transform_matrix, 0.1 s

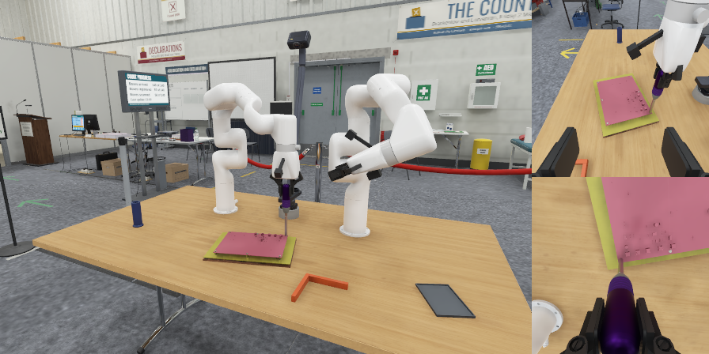R 279 104 219, 2 1 -100, 10 -99 -1, 31. L 399 331 330, 0 -90 -43, -100 0 0, 80. Camera 1371 569 547, -87 -44 -23, -45 89 -1
right matrix: 0.995 0.100 0.017 0.279 0.100 -0.995 0.008 0.104 0.017 -0.006 -1.000 0.219; gripper: 0.031
left matrix: -0.002 -1.000 0.002 0.399 -0.431 -0.001 -0.902 0.331 0.902 -0.003 -0.431 0.330; gripper: 0.080

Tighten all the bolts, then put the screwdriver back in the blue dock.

right matrix: 0.995 0.099 0.016 0.281 0.099 -0.995 0.005 0.105 0.016 -0.003 -1.000 0.231; gripper: 0.000
left matrix: 0.003 -1.000 0.004 0.399 -0.433 -0.005 -0.901 0.331 0.901 0.001 -0.433 0.330
